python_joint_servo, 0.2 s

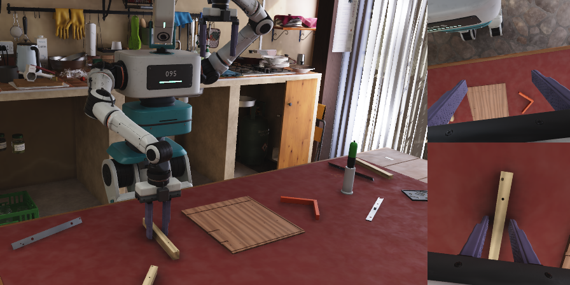R joints 83 26 -104 45 -82 73 -157, 611 -290 17, 0 -1 -100, 7 100 -1, 40. L joints 144 32 -85 95 -37 115 -102, 276 132 512, 1 0 -100, 0 100 0, 128. Torso joints 340. Base. Camera 1737 -884 702, -78 55 -29, 56 83 5
right.servo_j([1.440, 0.462, -1.822, 0.790, -1.435, 1.273, -2.744])
right.gripper.move(0.040)
left.servo_j([2.519, 0.558, -1.475, 1.651, -0.639, 2.011, -1.781])
left.gripper.move(0.128)
torso.move(0.340)
base.move(0.000, 0.000, 0.000)

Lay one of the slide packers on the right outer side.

right.servo_j([1.441, 0.464, -1.822, 0.794, -1.435, 1.273, -2.742])
right.gripper.move(0.000)
